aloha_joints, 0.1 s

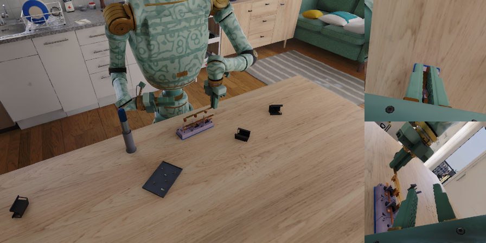R joints -24 5 11 119 124 -85 55, 302 -128 925, 43 90 0, 45 -21 87, 26. L joints 38 23 -63 116 94 -138 -141, 331 77 850, -1 0 -100, 100 8 -1, 9. Torso joints 357. Base. Camera 1122 -447 1517, -71 31 -63, 44 90 -5
[0.671, 0.396, -1.101, 2.028, 1.633, -2.407, -2.456, 0.08, -0.420, 0.082, 0.196, 2.082, 2.164, -1.490, 0.964, 0.24, 0.357, 0.000, 0.000, 0.000]

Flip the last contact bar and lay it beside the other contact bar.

[0.658, 0.387, -1.096, 2.009, 1.605, -2.392, -2.483, 0.00, -0.420, 0.082, 0.196, 2.082, 2.164, -1.490, 0.965, 0.24, 0.357, 0.000, 0.000, 0.000]
